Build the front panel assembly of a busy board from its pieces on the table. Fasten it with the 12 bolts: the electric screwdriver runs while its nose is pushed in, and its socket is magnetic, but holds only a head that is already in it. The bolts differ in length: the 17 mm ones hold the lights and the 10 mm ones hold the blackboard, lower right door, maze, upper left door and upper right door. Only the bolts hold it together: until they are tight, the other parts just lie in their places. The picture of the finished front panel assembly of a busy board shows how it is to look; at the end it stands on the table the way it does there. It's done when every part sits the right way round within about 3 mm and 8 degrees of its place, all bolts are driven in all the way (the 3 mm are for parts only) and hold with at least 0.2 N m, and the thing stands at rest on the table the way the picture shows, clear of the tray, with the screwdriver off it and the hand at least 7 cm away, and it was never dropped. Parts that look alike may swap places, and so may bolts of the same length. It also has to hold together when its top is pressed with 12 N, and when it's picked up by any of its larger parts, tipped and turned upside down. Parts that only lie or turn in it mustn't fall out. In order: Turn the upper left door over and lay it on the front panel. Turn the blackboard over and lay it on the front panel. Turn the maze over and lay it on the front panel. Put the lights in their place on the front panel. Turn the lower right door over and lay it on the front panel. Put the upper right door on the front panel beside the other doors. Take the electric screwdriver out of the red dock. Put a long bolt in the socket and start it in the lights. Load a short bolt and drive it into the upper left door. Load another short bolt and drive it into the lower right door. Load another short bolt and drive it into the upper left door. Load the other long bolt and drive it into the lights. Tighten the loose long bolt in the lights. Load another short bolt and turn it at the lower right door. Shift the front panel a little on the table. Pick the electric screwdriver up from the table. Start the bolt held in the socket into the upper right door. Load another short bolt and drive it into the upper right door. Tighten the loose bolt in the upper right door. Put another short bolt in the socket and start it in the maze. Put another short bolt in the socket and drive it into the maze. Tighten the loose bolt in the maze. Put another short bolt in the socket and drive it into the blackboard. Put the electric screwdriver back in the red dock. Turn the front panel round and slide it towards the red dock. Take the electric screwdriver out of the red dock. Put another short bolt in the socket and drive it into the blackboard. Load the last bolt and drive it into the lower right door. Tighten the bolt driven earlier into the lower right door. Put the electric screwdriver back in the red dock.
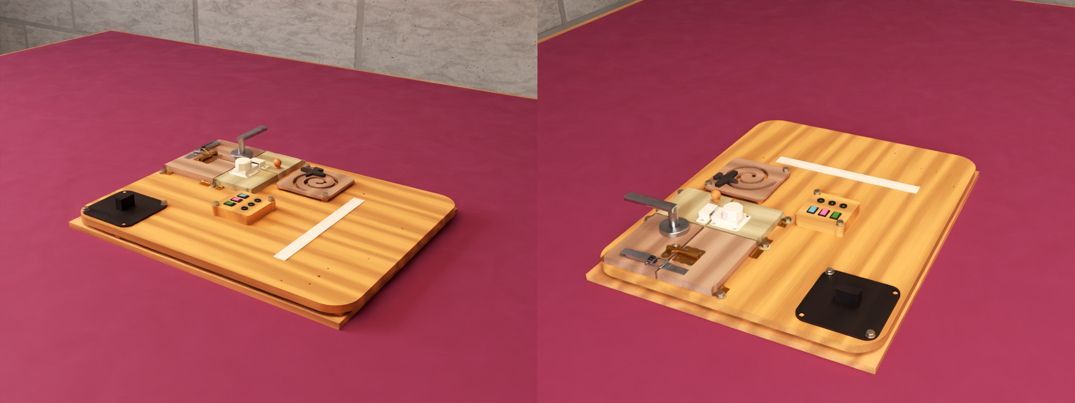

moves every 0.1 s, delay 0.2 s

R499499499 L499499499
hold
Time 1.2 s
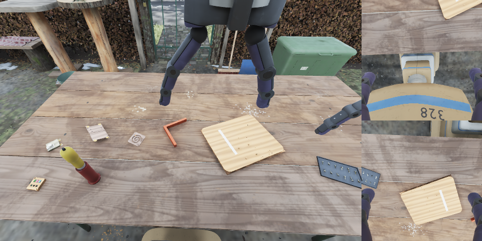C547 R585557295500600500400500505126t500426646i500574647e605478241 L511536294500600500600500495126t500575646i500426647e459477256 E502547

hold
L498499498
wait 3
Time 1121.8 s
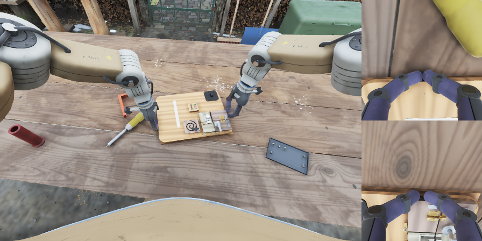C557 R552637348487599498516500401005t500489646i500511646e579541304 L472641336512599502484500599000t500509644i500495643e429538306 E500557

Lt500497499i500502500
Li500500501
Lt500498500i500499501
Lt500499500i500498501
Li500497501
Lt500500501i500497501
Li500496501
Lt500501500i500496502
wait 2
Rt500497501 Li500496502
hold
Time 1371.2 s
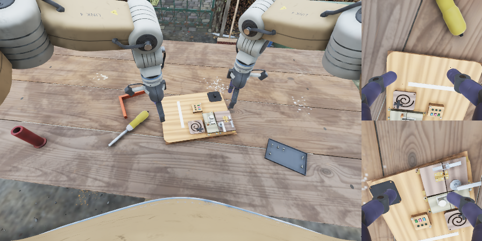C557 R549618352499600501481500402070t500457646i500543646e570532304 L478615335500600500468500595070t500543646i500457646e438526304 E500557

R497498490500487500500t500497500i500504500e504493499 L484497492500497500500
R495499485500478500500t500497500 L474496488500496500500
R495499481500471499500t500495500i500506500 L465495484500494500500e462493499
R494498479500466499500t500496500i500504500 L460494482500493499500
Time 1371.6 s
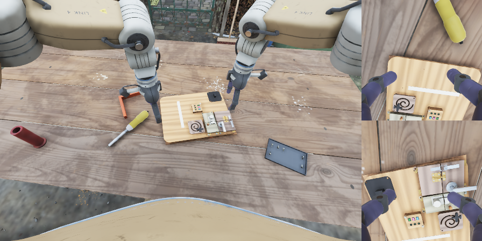C557 R548618350499600500495500400074t500455646i500545646e572530304 L473614333500600500466500594070t500543646i500457646e433525305 E500557

R494498478500465500500t500495500i500505500 L457495481499492500500e457492493
R494498479500466500500t500496500 L455495481499492500500e459488490
R496498483499472500500t500496500i500504500 L455495481499492500500
R497499488499480500500t500498500 L456495481499492500500
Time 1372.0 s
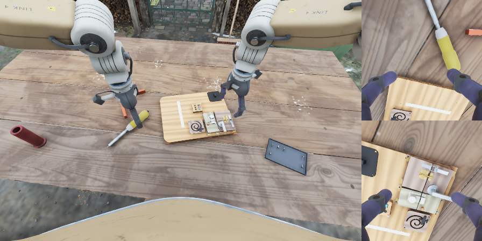C557 R546618341500600500544500410084t500449646i500550647e577526303 L456612326500600501455499589070t500543646i500457646e414521303 E500557

R498500491499488500500 L456496480499492501500
R499499495500495501500 L456494481499492501500
L458494481499493500500
R501498499500500500500 L462495482500493500500e469498477
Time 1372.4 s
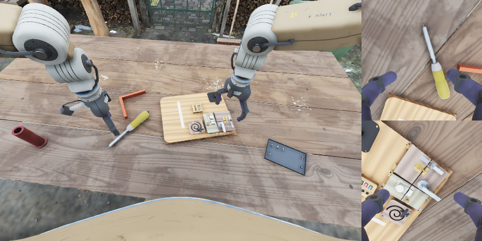C557 R544619337500600500566500425090t500447646i500553647e579524303 L436612319500600501445500583070t500543646i500457646e396520297 E500557

L467496485500494501500
L477496489499496501500
L487497493
L495498497
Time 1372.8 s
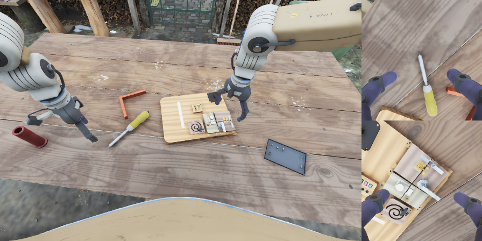C557 R545619337500600500567500425090t500447646i500553647e579524303 L421611312500600501437500578070t500543646i500457646e381519286 E500557

L499498499500499500500
L501498499
hold
hold
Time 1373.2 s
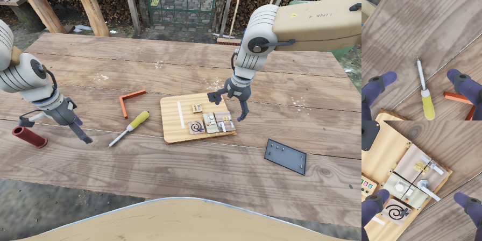C557 R545619337500600500566500425090t500447646i500553647e579524303 L418610311500600500436500577070t500543646i500457646e377520283 E500557

hold
B501505501
B503515504
B505527508
B507538511
